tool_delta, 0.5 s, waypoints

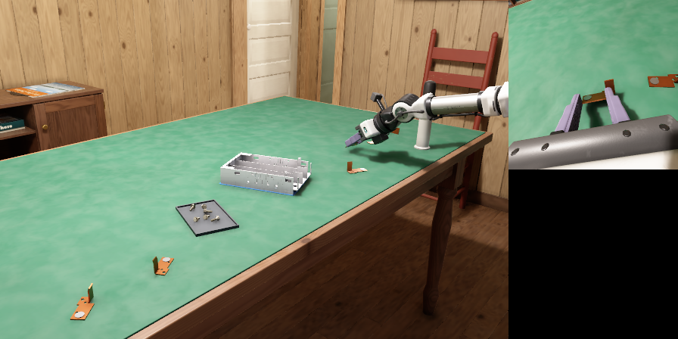R 313 430 1405, -47 62 63, 80 -1 61, 39. Base. Camera 1224, 0 35 94, 100 0 0

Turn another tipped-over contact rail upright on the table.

R485500508500500499498
